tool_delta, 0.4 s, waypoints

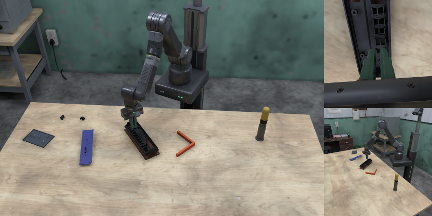R -174 1254 1379, 1 100 1, -87 2 -50, 7. Base. Camera 1344, -1 64 77, 100 2 0

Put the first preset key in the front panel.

R499501501500500500501 B528430500
